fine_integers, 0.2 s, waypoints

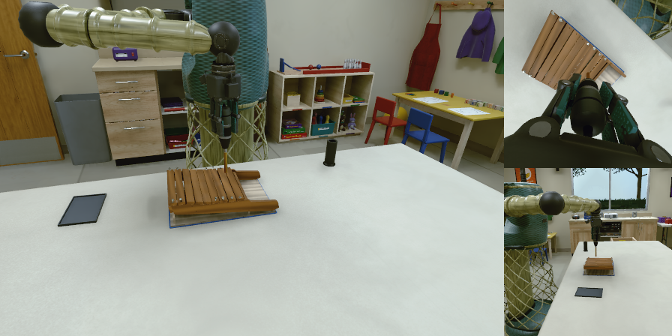R 619 -5 230, 0 0 -100, -53 85 0, 35. Base. Camera 1463 4 517, -89 8 -45, 8 100 2
61882,-462,22964,8596,-30191,39,3519,0,0,0

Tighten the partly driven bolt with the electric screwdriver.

63065,-197,23147,13097,-28546,41,2532,3,0,1
